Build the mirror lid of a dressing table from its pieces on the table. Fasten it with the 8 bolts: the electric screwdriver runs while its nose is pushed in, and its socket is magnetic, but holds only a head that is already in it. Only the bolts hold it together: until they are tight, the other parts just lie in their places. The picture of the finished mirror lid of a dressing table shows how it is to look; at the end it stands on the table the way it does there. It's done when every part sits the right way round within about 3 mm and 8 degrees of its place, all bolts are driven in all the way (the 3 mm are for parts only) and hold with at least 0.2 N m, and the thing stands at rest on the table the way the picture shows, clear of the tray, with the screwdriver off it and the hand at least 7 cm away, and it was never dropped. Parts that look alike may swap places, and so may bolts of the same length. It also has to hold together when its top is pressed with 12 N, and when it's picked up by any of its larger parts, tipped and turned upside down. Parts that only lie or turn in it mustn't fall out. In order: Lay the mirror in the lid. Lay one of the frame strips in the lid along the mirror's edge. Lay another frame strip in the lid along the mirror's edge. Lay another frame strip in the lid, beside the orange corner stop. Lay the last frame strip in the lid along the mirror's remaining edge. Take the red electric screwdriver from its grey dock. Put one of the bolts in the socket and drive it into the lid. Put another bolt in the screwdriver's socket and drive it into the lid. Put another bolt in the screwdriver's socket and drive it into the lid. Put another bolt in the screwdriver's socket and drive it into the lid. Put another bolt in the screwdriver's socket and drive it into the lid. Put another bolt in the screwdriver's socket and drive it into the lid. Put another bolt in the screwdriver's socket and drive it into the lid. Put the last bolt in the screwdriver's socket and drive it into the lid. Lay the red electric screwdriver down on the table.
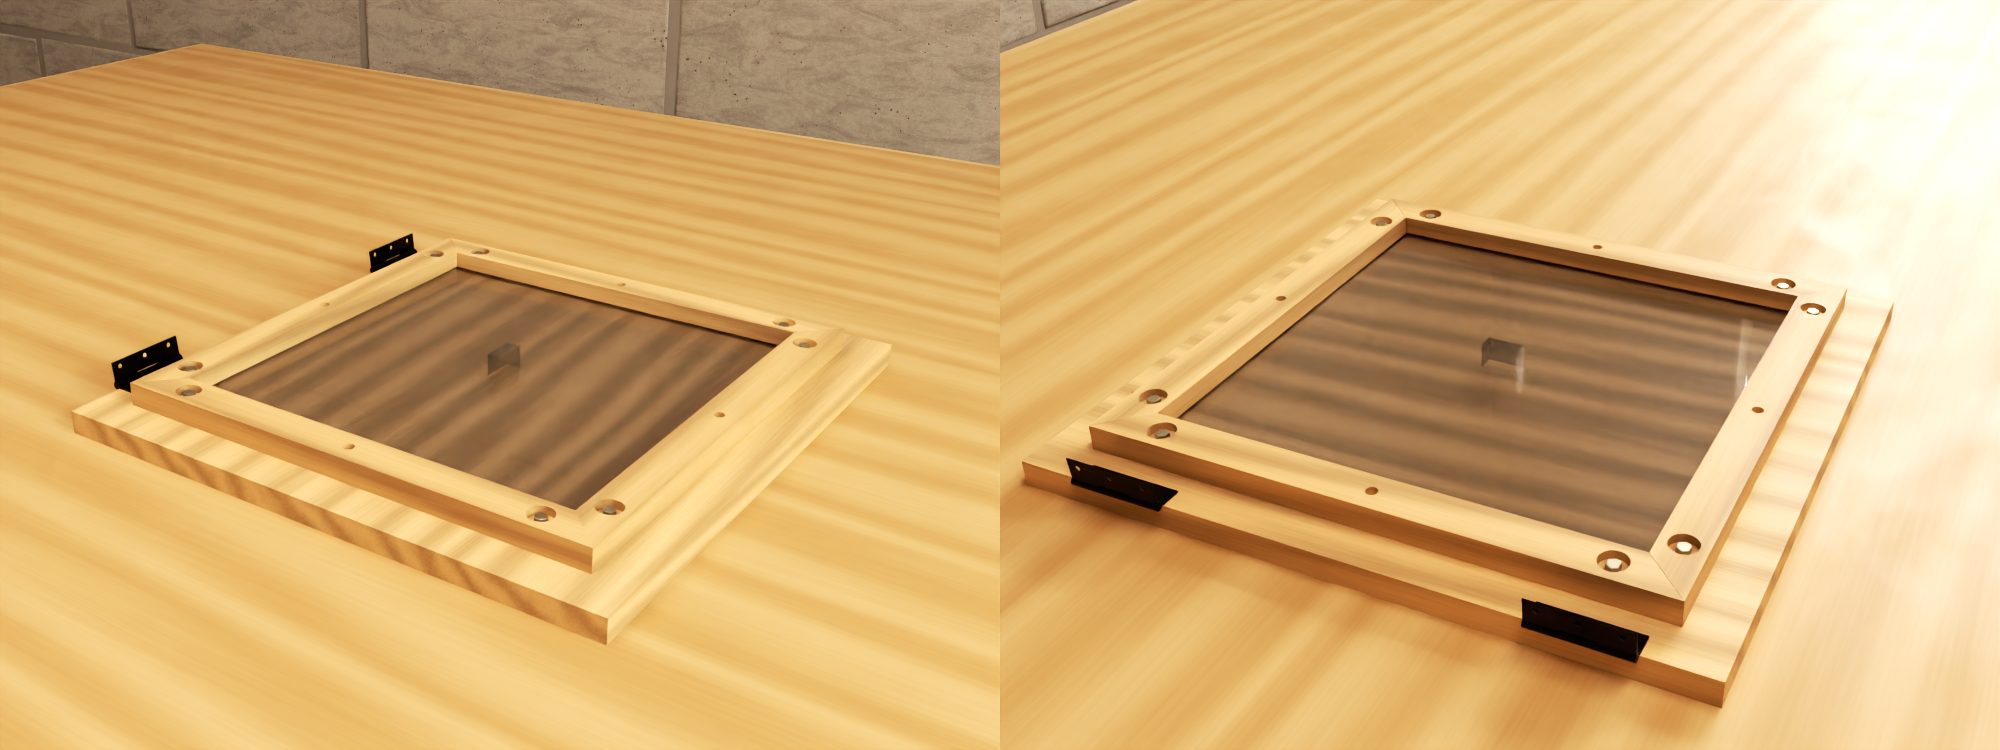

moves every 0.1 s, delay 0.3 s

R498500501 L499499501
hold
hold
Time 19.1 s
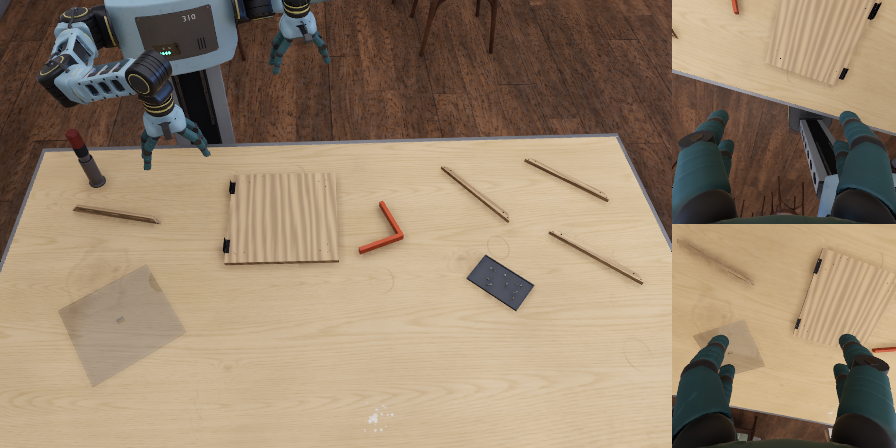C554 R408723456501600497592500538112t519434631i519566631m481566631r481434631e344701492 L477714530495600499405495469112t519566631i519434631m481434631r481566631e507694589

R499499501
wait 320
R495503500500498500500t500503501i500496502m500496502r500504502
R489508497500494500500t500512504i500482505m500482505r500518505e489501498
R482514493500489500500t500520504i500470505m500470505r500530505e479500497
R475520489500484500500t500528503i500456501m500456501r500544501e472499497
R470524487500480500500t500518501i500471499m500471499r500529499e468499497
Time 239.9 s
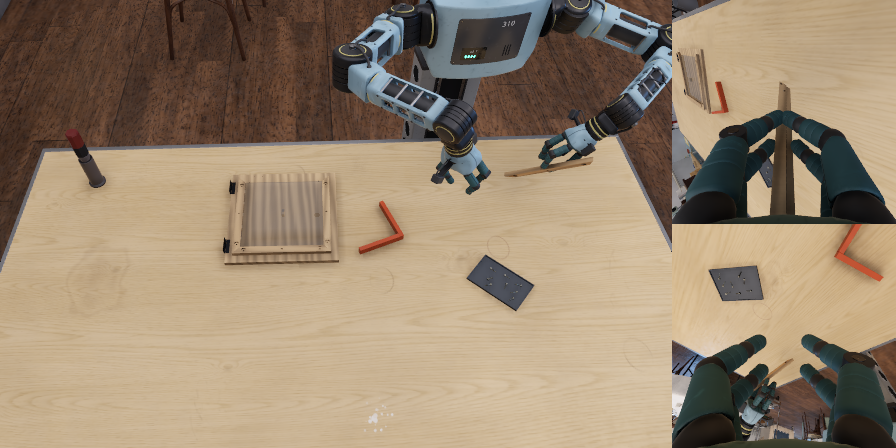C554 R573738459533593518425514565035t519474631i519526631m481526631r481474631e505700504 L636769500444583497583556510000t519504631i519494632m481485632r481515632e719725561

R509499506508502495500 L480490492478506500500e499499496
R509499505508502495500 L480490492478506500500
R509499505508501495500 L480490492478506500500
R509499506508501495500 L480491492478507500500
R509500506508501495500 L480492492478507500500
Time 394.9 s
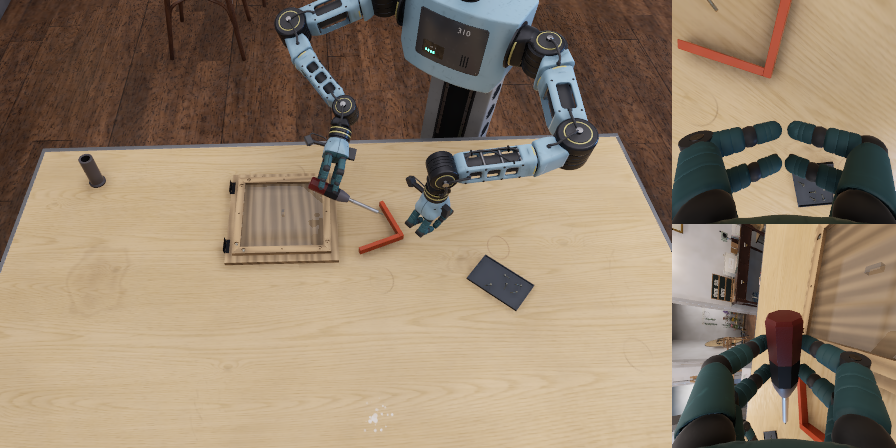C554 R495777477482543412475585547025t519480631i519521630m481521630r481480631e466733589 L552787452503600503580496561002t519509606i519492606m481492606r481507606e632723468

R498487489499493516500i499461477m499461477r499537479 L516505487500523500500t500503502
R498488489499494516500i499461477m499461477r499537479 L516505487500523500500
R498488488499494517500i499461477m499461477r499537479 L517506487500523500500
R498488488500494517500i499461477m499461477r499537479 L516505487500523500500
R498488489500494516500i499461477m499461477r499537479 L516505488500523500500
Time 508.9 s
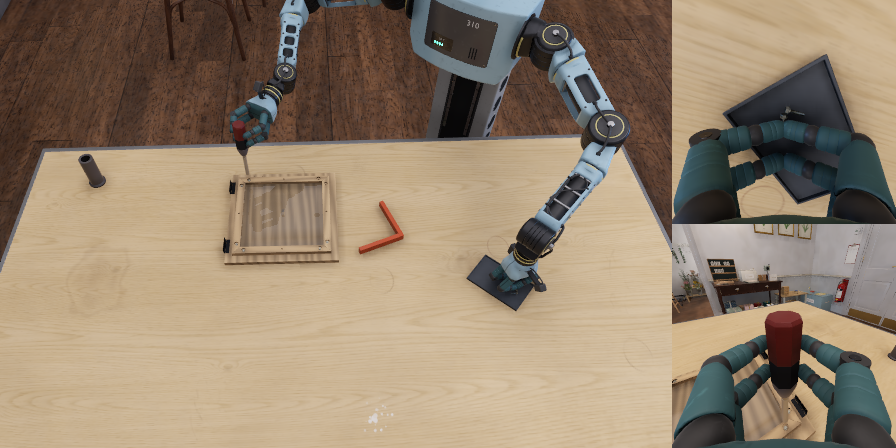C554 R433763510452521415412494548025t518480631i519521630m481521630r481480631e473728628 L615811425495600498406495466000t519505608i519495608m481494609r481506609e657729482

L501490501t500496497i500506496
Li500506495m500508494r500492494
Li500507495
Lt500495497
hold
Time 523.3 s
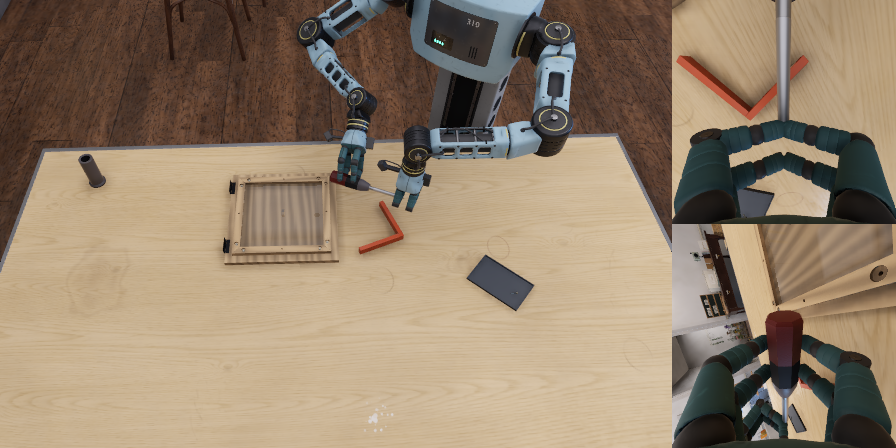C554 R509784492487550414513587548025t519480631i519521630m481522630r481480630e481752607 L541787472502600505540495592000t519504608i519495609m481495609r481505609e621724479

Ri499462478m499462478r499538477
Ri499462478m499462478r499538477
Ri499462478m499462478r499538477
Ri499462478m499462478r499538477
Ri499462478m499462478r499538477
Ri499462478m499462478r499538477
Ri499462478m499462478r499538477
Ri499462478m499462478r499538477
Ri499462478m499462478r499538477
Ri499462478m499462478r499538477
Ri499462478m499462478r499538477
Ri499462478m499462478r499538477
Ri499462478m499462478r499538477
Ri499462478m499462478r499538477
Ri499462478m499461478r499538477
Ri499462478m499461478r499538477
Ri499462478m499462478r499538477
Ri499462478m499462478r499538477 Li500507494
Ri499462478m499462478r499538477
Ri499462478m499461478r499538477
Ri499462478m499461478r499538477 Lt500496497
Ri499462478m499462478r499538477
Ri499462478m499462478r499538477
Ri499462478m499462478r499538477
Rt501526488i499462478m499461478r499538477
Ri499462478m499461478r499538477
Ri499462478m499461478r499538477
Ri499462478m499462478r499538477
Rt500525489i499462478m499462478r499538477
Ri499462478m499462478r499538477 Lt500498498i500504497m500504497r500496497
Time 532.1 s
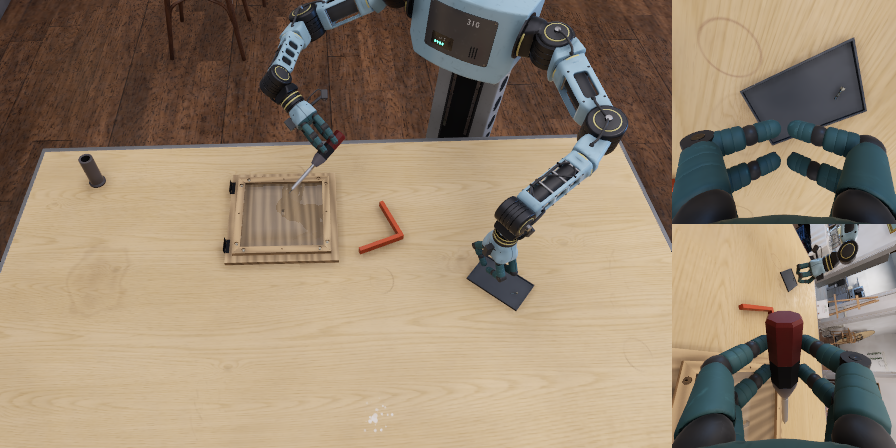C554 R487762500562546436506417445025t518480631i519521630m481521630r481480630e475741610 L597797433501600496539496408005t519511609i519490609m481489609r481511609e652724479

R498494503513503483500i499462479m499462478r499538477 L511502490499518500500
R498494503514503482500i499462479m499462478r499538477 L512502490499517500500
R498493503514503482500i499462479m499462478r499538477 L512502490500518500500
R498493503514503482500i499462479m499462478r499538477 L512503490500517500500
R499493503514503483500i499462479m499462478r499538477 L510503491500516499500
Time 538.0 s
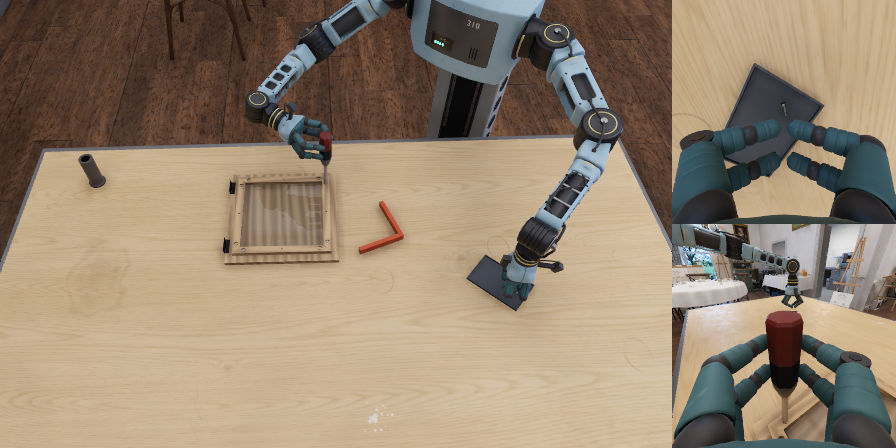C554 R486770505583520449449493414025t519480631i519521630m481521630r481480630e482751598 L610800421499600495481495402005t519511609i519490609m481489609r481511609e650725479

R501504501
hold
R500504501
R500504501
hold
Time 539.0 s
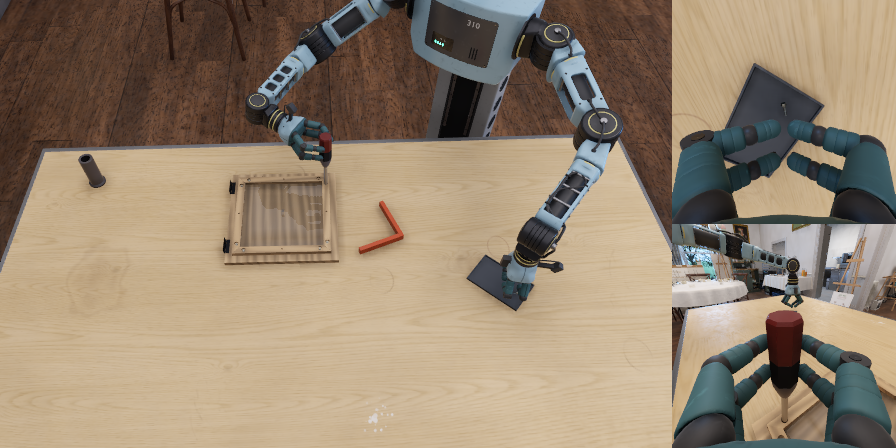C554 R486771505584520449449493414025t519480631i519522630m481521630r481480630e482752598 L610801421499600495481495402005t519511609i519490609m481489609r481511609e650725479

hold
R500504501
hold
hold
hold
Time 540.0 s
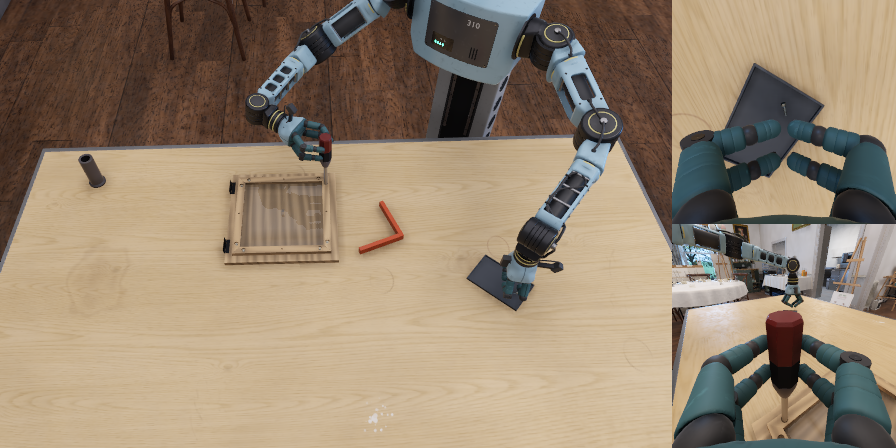C554 R486771505584520449449493414025t519480631i519522630m481521630r481480630e482752598 L610801421499600495481495402005t519511609i519490609m481489609r481511609e650725479

hold
R500504501
hold
hold
hold
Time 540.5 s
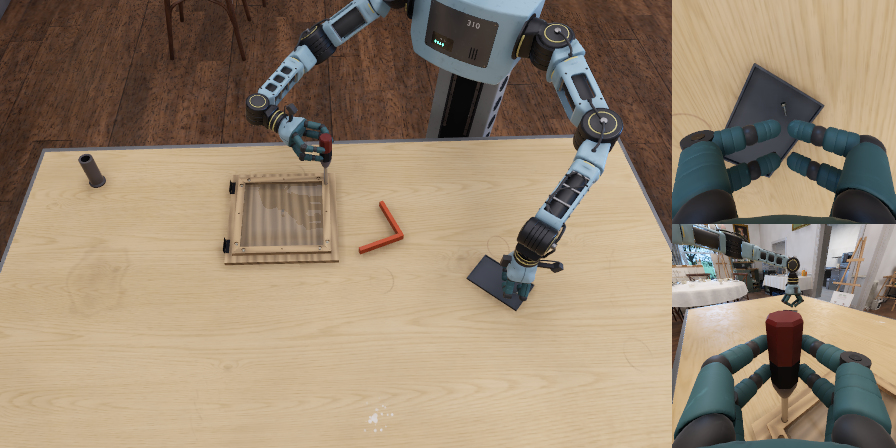C554 R486771505584520449449493414025t519480631i519521630m481521630r481480630e482752598 L610800421499600495481495402005t519511609i519490609m481489609r481511609e650725479

hold
hold
Rt500525489
hold
hold
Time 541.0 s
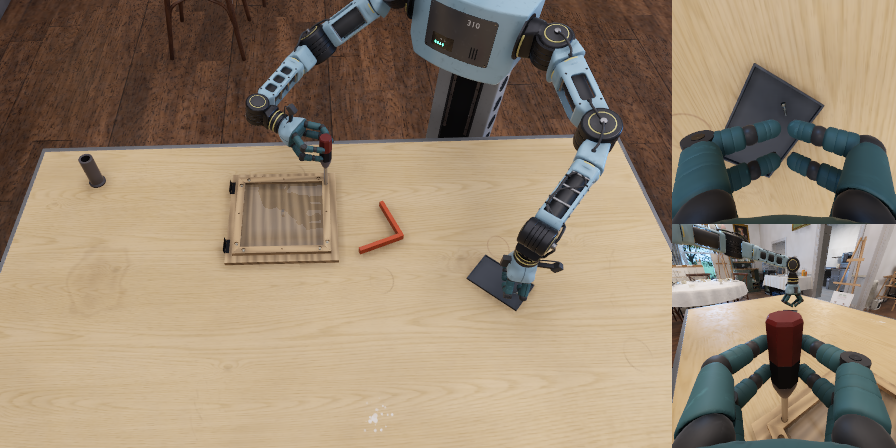C554 R486772505584520449449493414025t519480631i519521630m481521630r481480630e482752598 L610801421499600495481495402005t519511609i519490609m481489609r481511609e650725479

hold
hold
hold
hold
hold
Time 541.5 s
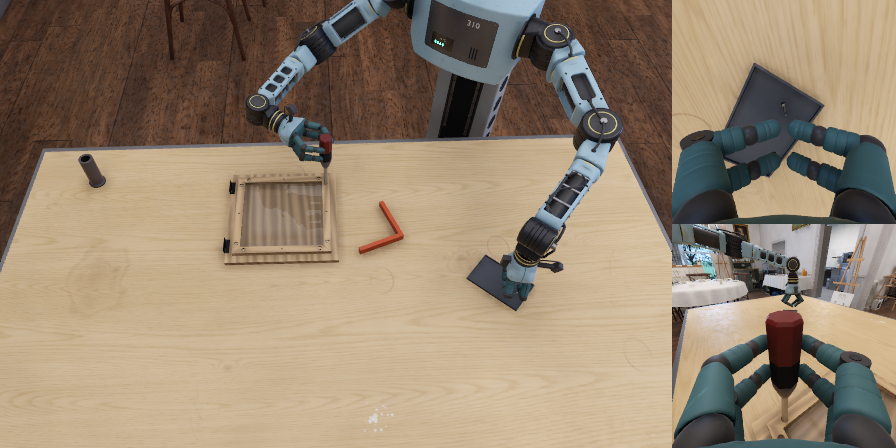C554 R486772505584520449449493414025t519480631i519521630m481521630r481480630e482752598 L610800421499600495481495402005t519511609i519490609m481489609r481511609e650725479

R500503502
hold
R500503501i500460477 L500502501
Rm500460477 L500511500500498500500
L500519500500497500500
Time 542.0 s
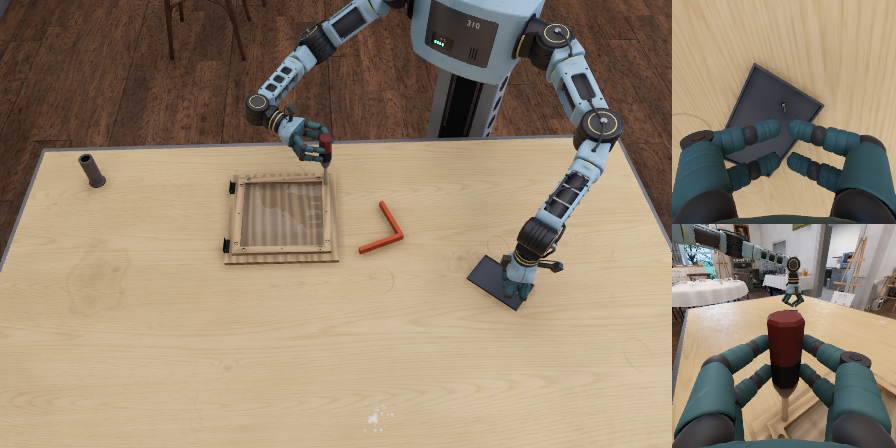C554 R486772505584520449450493414025t519481630i519522631m481522631r481481630e482752598 L610800421499600495481495402005t519511609i519490609m481489609r481511609e650725479

L499522500500497500500
L499519500500498500500
L499515501
L500511501500499500500
L500509501
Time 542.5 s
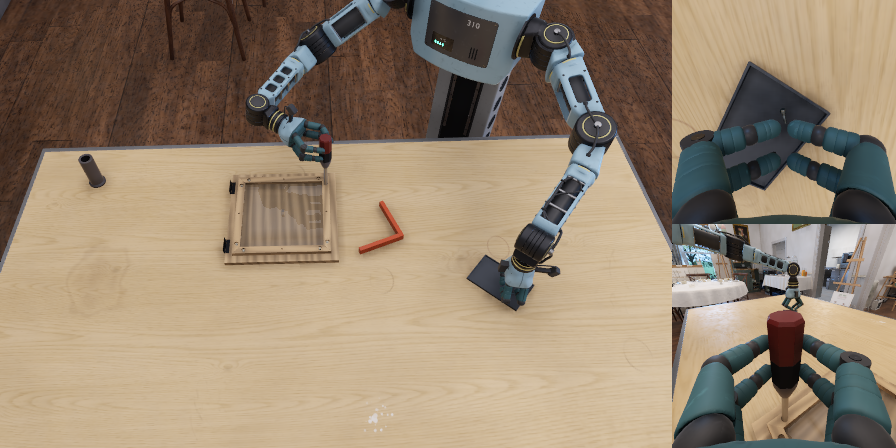C554 R486772505584520449449493414025t519481630i519522631m481522631r481481630e482752598 L609807421499600496484496401005t519511609i519490609m481489609r481511609e648728479

L500508501
Rr500537479
Rt500524490
Lr500500501
Rr500537478 Lt500500501m500500501
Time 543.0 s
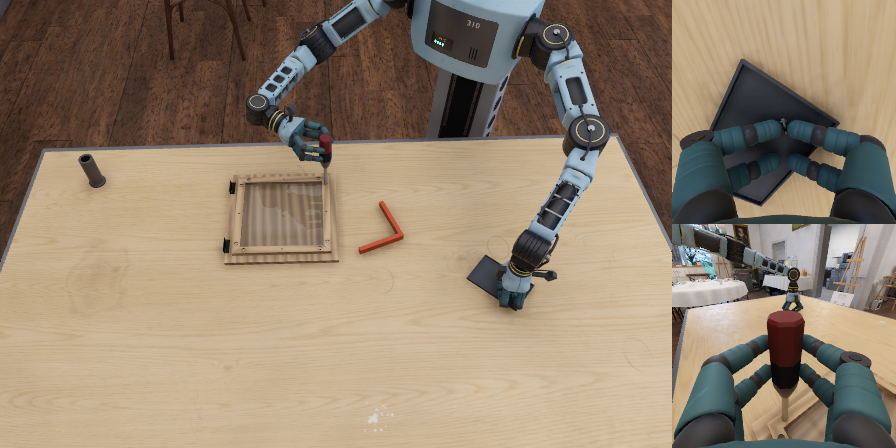C554 R486772505584520449449493414025t519481630i519522631m481522631r481481630e482752598 L609811421499600496485496401004t519510609i519490609m481489609r481511609e645731479

hold
Li500499501
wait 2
Lt500501502i500499502
Lm500499502r500501502
hold
Lt500496501i500504501m500504501r500496501
Lt500495500i500505500m500505500r500495500
Lt500495500i500505500m500505500r500495500
Lt500499499i500502499m500502499r500498499
Lt500499499i500503498m500503498r500497498
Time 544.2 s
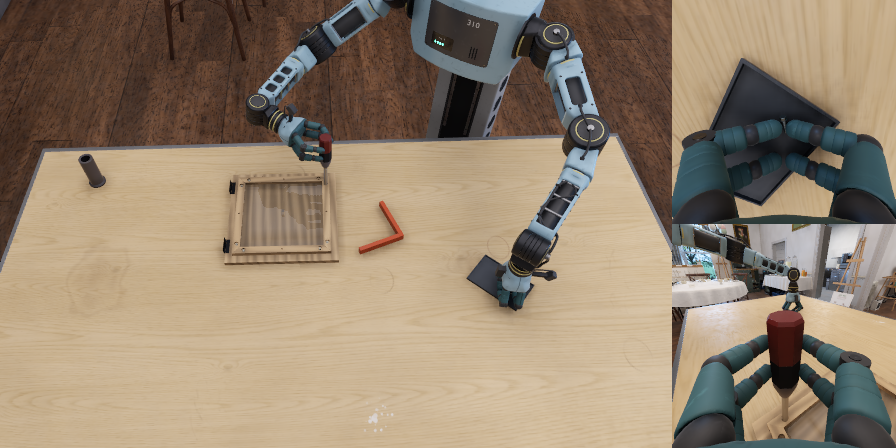C554 R486772505584520449449493414025t519480631i519522631m481522631r481481630e482752598 L609811421499600496485496401000t519508609i519492609m481492609r481508609e645731479

hold
Lt500498499i500503498m500504498r500496498
L501501501
L501500501
Rr500537479 L501499501e499496499
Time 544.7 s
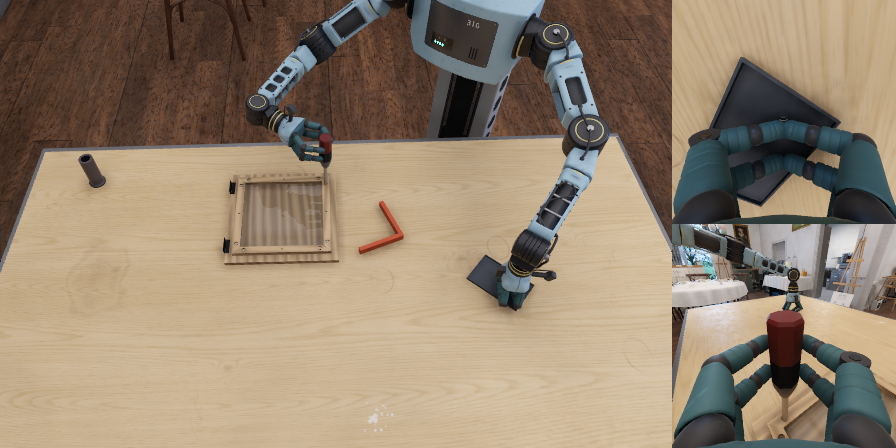C554 R486772505584520449449493414025t519480631i519522631m481522631r481480630e482752598 L609811421499600496485496401000t519505608i519495607m481494608r481506608e645731479

L501497501
L501495500t500498499
L501493500i500503499m500505497r500495497
L500491501t500498499i500504498
L500490501t500497498i500505497m500506496r500494496
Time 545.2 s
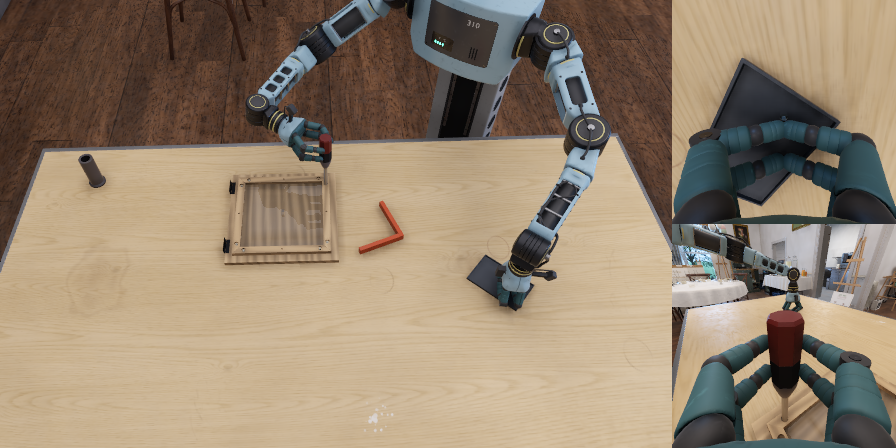C554 R486772505584520449449493414025t519480631i519522631m481522631r481480630e482752598 L609811421499600496485496401000t519505608i519495608m481494609r481506609e645730479

L500490501m500507495r500493495
Ri500460476m500460476 L500491501t500496497i500506496
Lm500508495r500492495
Lt500495497i500507495m500508494r500492494
hold
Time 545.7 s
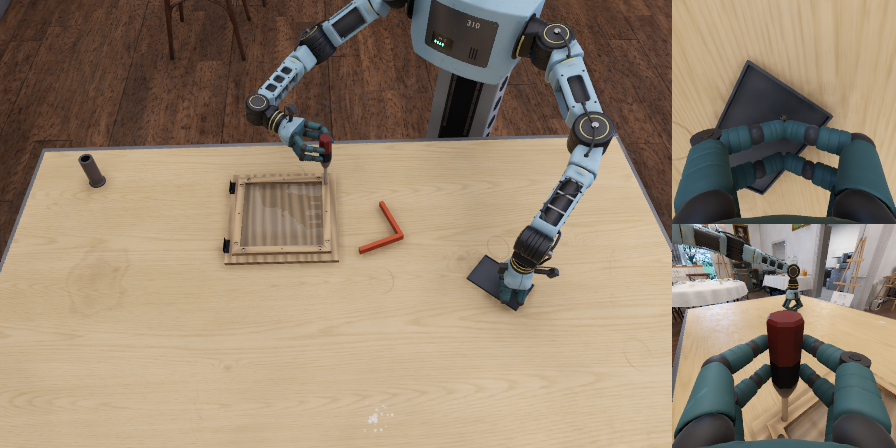C554 R486772505584520449449493414025t519480631i519522631m481522631r481480630e482752598 L609807421499600496485496401000t519505608i519495608m481494609r481506609e647728479

Ri500461477m500461477
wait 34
Ri500460476
hold
hold
hold
hold
hold
hold
hold
hold
hold
Rr500537479
hold
hold
L500499501
R500501501 L501496501
R500499501 L500493501500499500500
R500494502 L499489502500498500500t500495496
R500489502500500501500 L497486504500497500500
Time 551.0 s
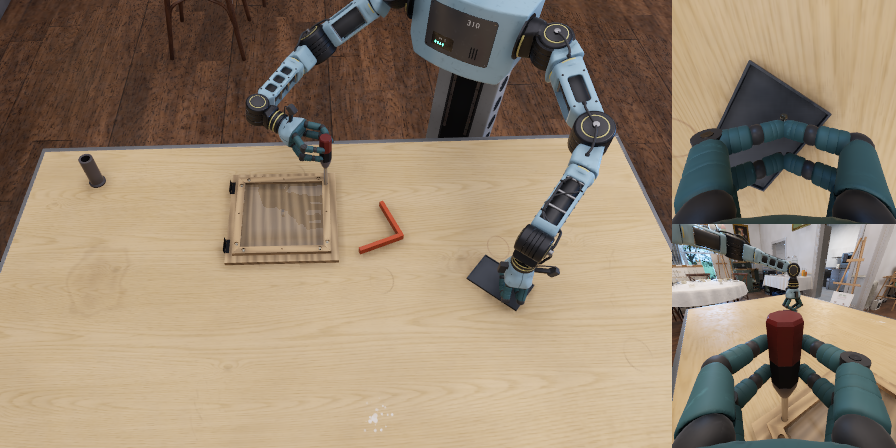C554 R486772505584520449449493414025t519480631i519522631m481522630r481480630e482752598 L609806421499600496485496401000t519504609i519495608m481495609r481505609e647727479

R500484502499500502500 L496484506500494500500
R501480502496499504500 L494483508500491501500
R502482503494499508500 L492485509500488501500
R502486502492498511500 L490488511500486500500
R502491502491498514500 L488492512500484500500
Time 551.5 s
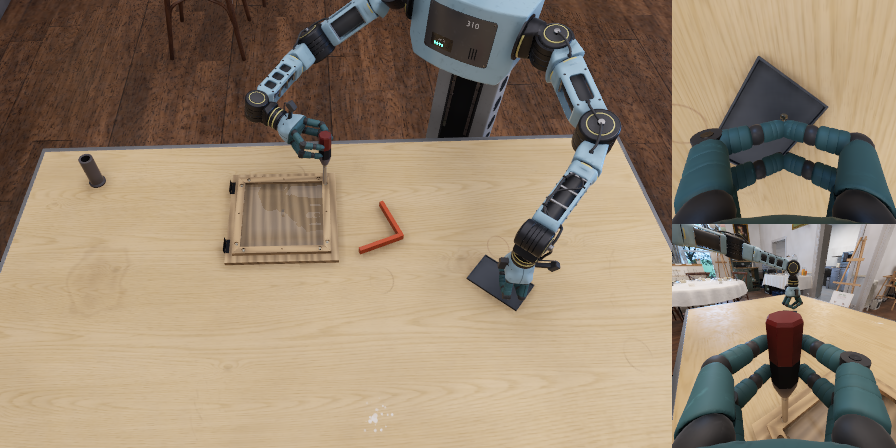C554 R486768505583521449449492414025t519480631i519522630m481522630r481480630e481751599 L608801422499600496490496401000t519504609i519495608m481495609r481505609e649725479

R502496501489497516500 L486494513500483500500
R503499502488497517500 L486496513501482500500
R503501503487497518500 L486496514501482500500
R503502503487497519500 L486497514500482500500
R503503502486497519500 L485497515500482500500
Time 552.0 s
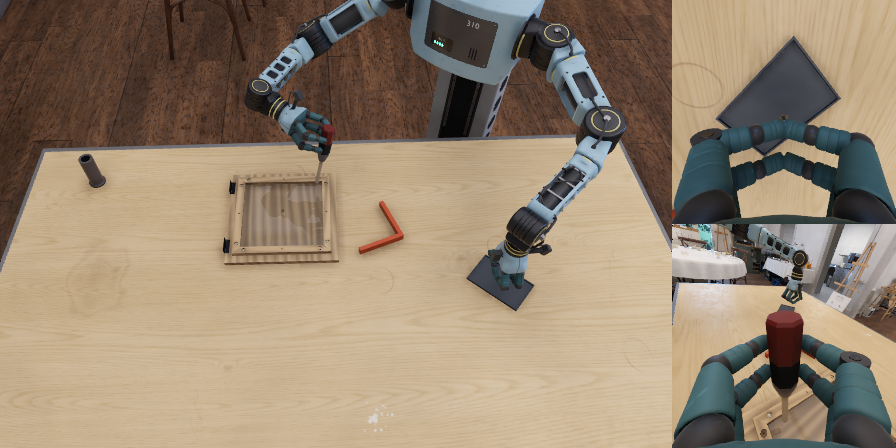C554 R486763504580530448456472415025t519480631i519522630m481522630r481480630e480749601 L602797427500600495513495401000t519504609i519495608m481495609r481505609e651724479

R503503502486497519500 L486497514500482500500e496497499
R504503502487497519500e498498511 L486497514500482501500
R504503503487497519500 L486497513500482501500
R504503503487497519500 L486497514500482500500
R504503503487497519500 L487496514500482500500
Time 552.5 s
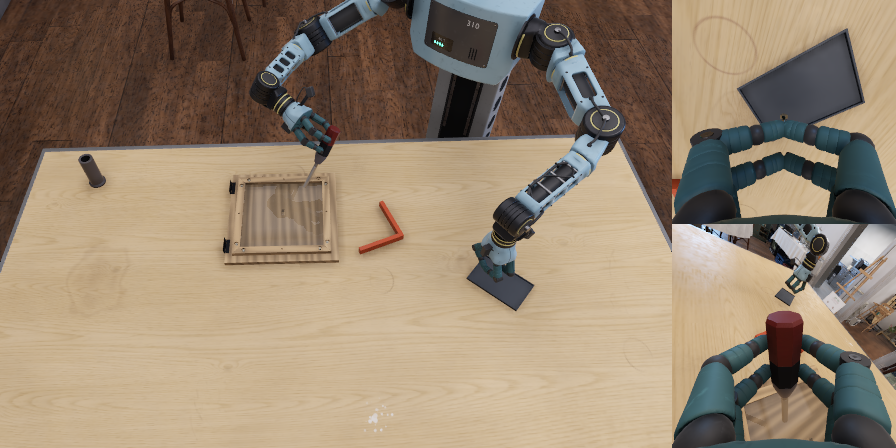C554 R486764504572541444471444422025t519480631i519522630m481522630r481480630e479750605 L594796433502600496540495408000t519504609i519495608m481495609r481505609e650723479

R503502502487497519500 L487496514500483500500
R503503502487497519500 L487496513501483500500
R503503502487497519500 L487497513501482500500
R504504502487497519500 L487497513500482501500
R504503502487497519500 L487497514500482501500
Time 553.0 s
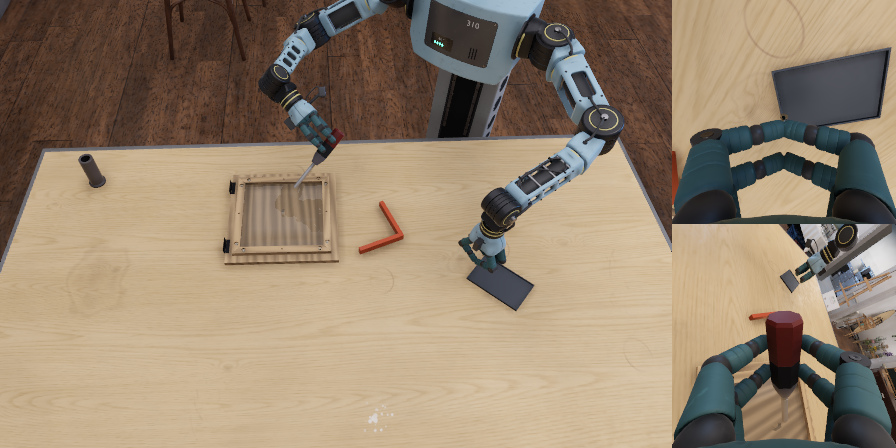C554 R487765504561549438494425434025t519480631i519521630m481521630r481480631e479749611 L587795438503600496563495423000t519504609i519495608m481495609r481505609e649722478

R504503502487497519500 L487497514500482500500
R504503503486497519500 L487497514500482500500
R503504503487497519500 L487497514500482500500
R503504503487497519500 L487496514500482500500
R504504503488496519500e501497513 L487496514500482500500
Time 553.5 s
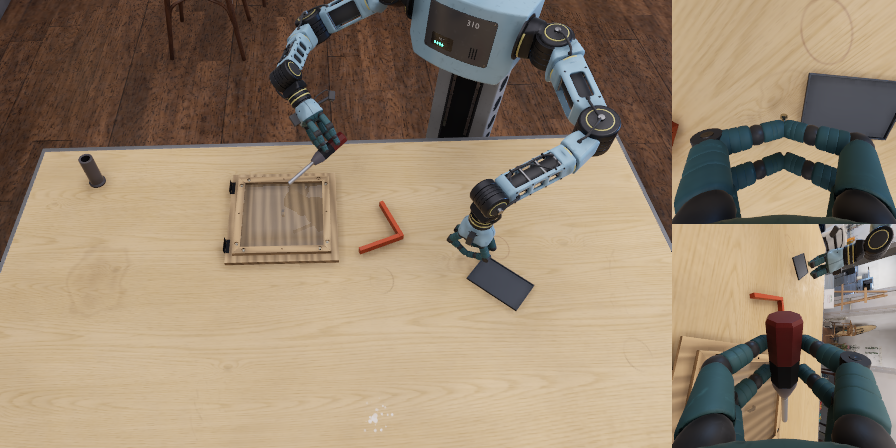C554 R488765504549552430520415451025t519480631i519521630m481521630r481480631e479750617 L580794443503600497582496443000t519504609i519495608m481495609r481505609e647723478

R504504503488496520500 L487496513500483501500
R504504503489496520500r500538478 L486497513500483501500
R503504503490495521500 L486497514500482500500
R503504502491495521500 L486497514501482500500e489498498
R503504502492494521500 L487497513500482500500
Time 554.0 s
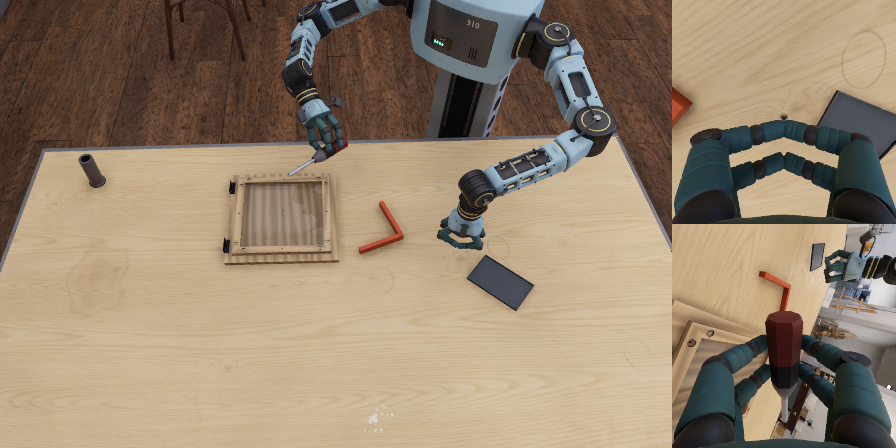C554 R490766505538551422548418469025t519480631i519521630m481521630r481480631e480749623 L573792448504600498595496468000t519504609i519495608m481495609r481505609e645723478

R504504502493494521500e500498504 L487496513500482500500
R504502502493493521500 L487495513500482500500
R504503502494493522500 L486496514500482500500
R504504502495493522500 L486497514500482501500
R503504502497493522500 L486497515500482501500
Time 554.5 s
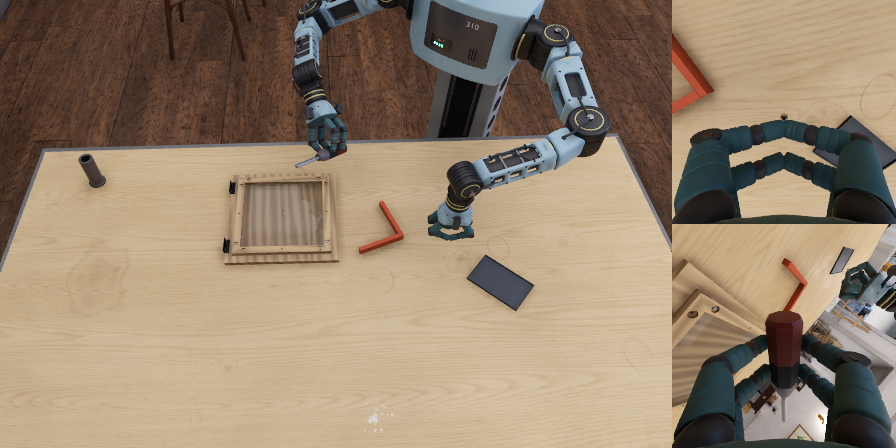C554 R492768505528551419574434484025t519480631i519521630m481521630r481480631e480749627 L566791453505600499600495495000t519504609i519495608m481495609r481505609e641722477

R503503502498493522500 L486497515500482501500
R504503502499493522500 L487497514500482500500
R504503502499493522500 L486497514500483500500
R504503502500494522500 L487497513500482500500
R504503502501493522500 L486497513500482500500
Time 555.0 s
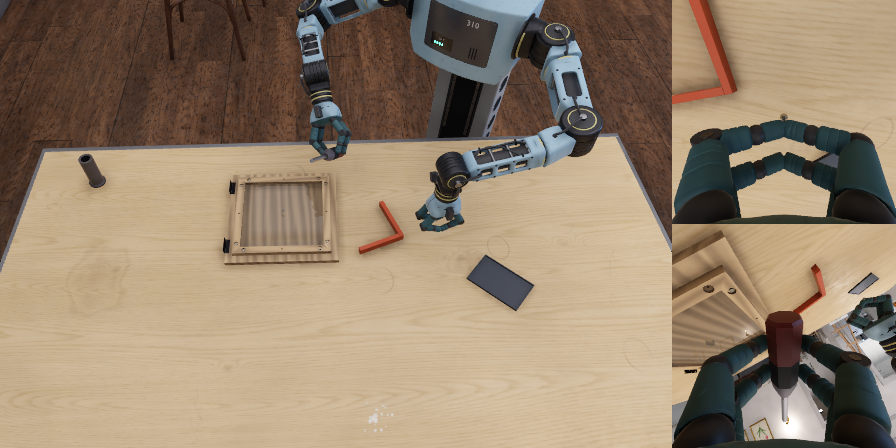C554 R494769506519554418592462497025t519480631i519521630m481521630r481480631e480747628 L559790458504600500597496523000t519504609i519495608m481495609r481505609e637722477

R504503502502493522500 L487497513500482500500
R504503502502493522500 L487497513500482501500
R504503501502493522500 L487496513500482501500
R504503501502494522500 L487496513500483501500
R504503502502493522500 L486496513500484500500
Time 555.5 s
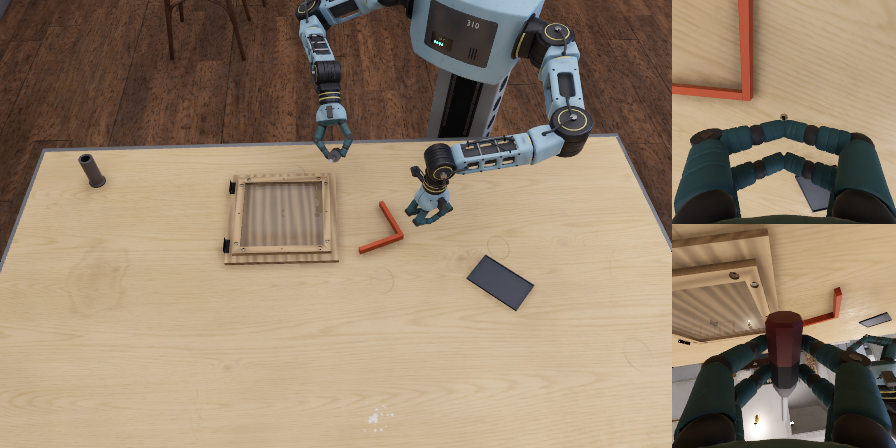C554 R497772506509560420600495507025t519480631i519521630m481521630r481480631e479747626 L552789462505600502587495548000t519504609i519495608m481495609r481505609e631722477

R504503502502493522500 L485497514500485500500
R505503502502493522500 L484497515500487500500
R505504502502494522500 L484498515500489500500
R505503502502494522500 L486498513500492501500
R505504502502493523500 L488498512500495501500
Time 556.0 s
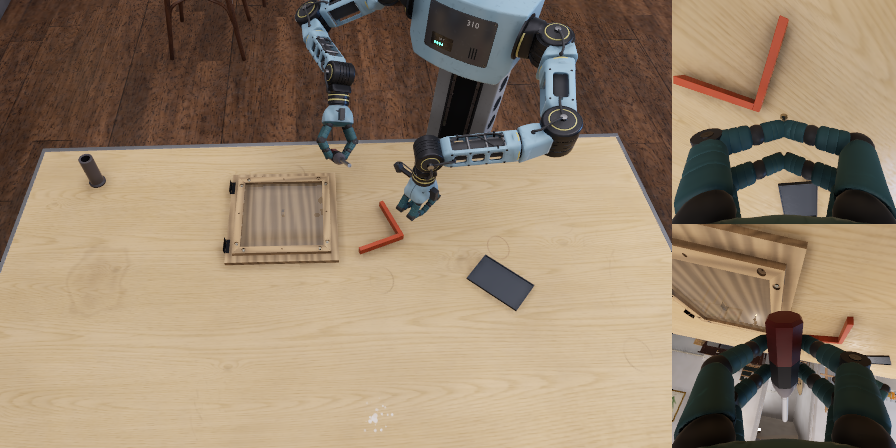C554 R499774507496563423594528518025t519480631i519521630m481521630r481480631e479748624 L546788467504600503572496569000t519504609i519495608m481495609r481505609e626723478

R504504501502493522500 L492498509500497501500
R504504501502493522500 L495499506
R504503501502493522500
R505503501502493522500
R505504501502493522500
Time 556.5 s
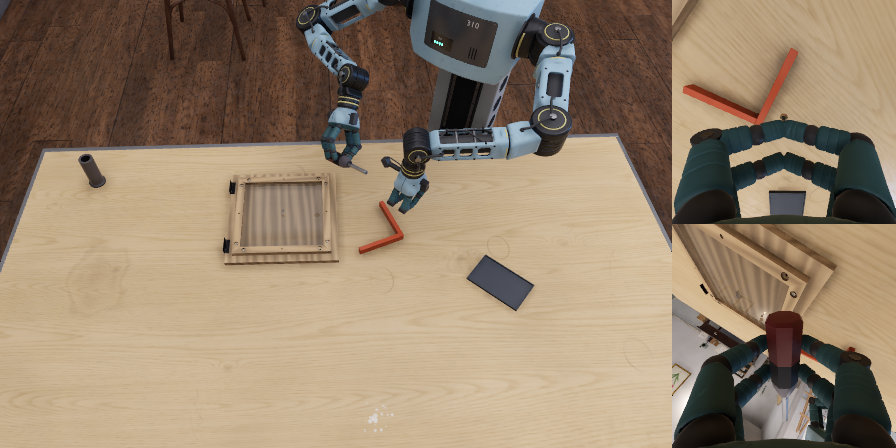C554 R501778507483562424577557528025t519480631i519521630m481521630r481480631e480750621 L540787471503600503565496576000t519504609i519495608m481495609r481505609e620723479

R504504502502494522500 L501499501
R505504501502494521500
R507503500502494520500
R509503497501495517500
R511502494501496514500
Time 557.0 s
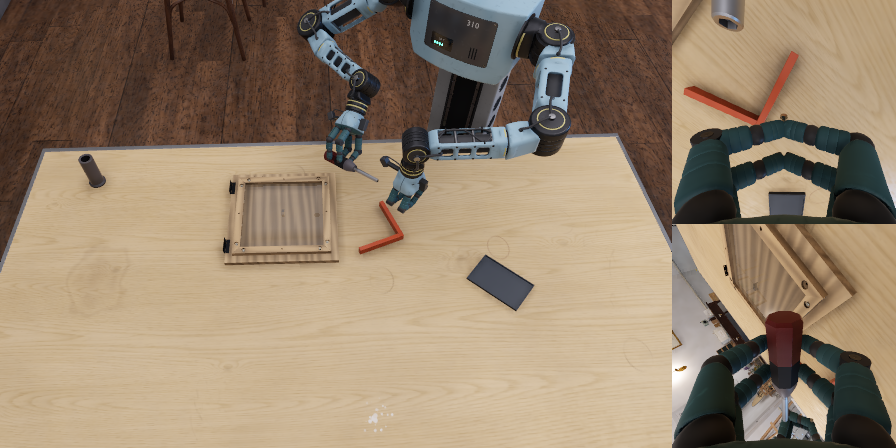C554 R503781508470556423550578537025t519480631i519521630m481521630r481480631e481752618 L539787472503600503565496576000t519504609i519495608m481495609r481505609e620723479

R513502492501497510500
R513501492501497507500
R511500493500498504500
R509499494
hold
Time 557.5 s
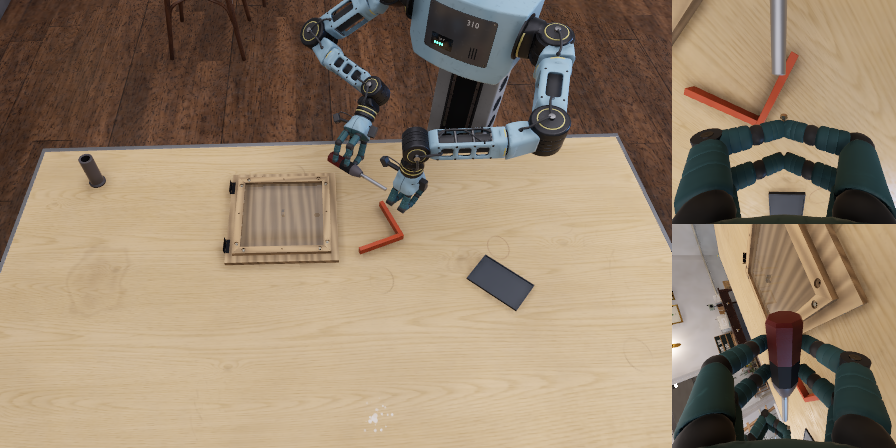C554 R507784506463551422529586542025t519480631i519521630m481521630r481480631e483756614 L539787472503600503565496576000t519504609i519495608m481495609r481505609e620723479

hold
hold
R501499501
hold
hold
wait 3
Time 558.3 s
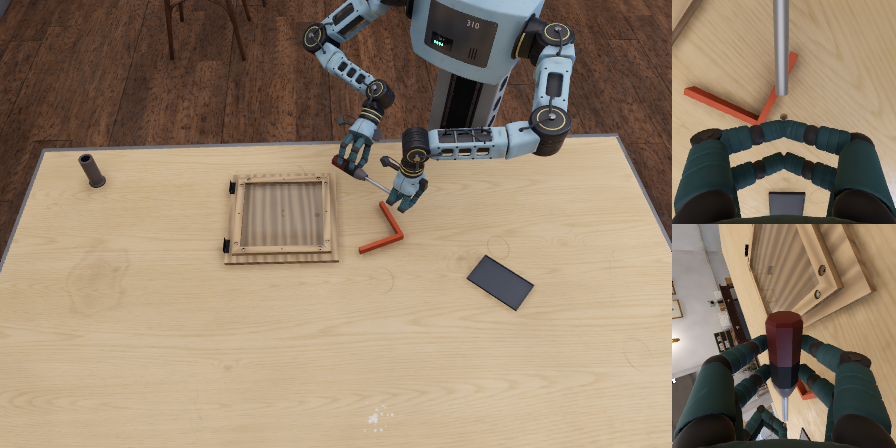C554 R510784504463550421526587543025t519480631i519521630m481521630r481480631e485758610 L539787472503600503565496576000t519504609i519495608m481495609r481505609e620723479

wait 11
R502498501
R504497500
R506497499
R507498497
R507499496
R507499496
R507498497
R506498497
R505499498
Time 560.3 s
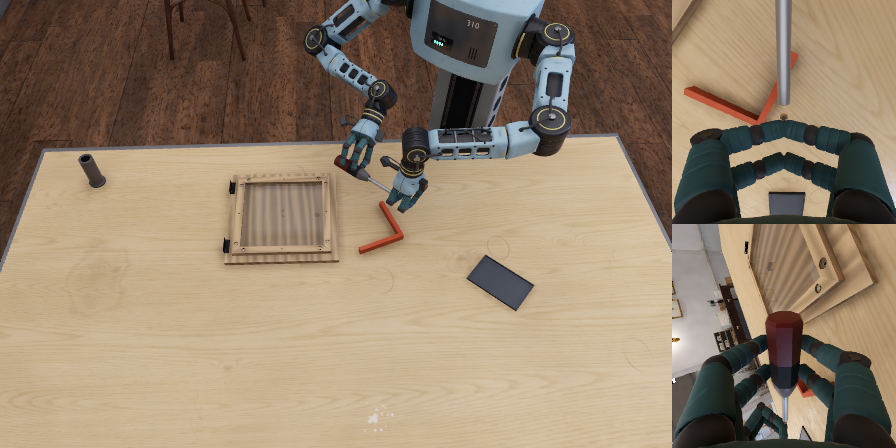C554 R511784503463550421526587543025t519480631i519521630m481521630r481480631e486759609 L539787472503600503565496576000t519504609i519495608m481495609r481505609e620723479

R505499498
R505499498
R506498497
R506498497
R506498497
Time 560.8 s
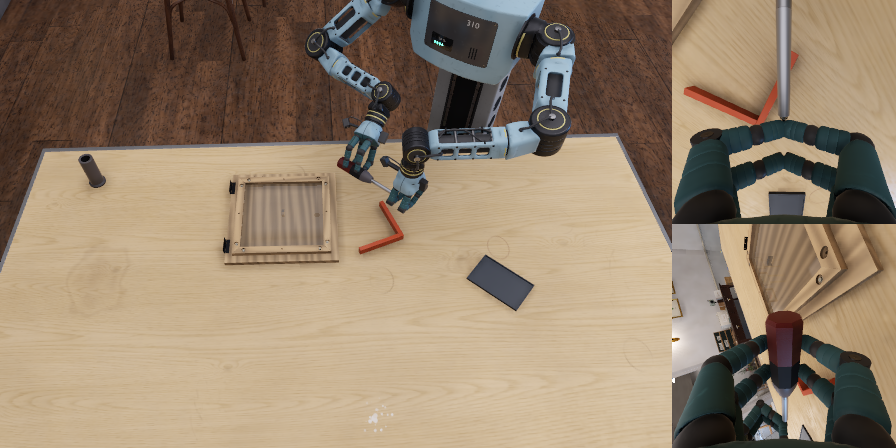C554 R514784501463550422526587543025t519480631i519521630m481521630r481480631e487760606 L540787471503600503565496576000t519504609i519495608m481495609r481505609e620723479

R506498497
hold
hold
hold
R502498500 L499499503500500500500i500508494m500509494r500491494
